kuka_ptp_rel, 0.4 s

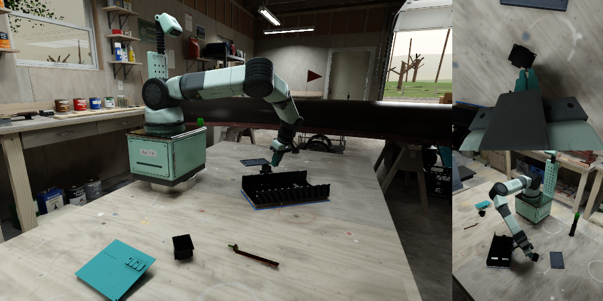R joints 0 78 56 91 -51 51 -81, 363 308 58, -31 18 -93, 51 86 -1, 6. Camera 613 -800 418, -40 88 -26, 91 42 1

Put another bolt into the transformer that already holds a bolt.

PTP_REL {A1 -0.14, A2 0.22, A3 -0.17, A4 -0.11, A5 -0.34, A6 -0.09, A7 -0.62}
GRIP(0.0)
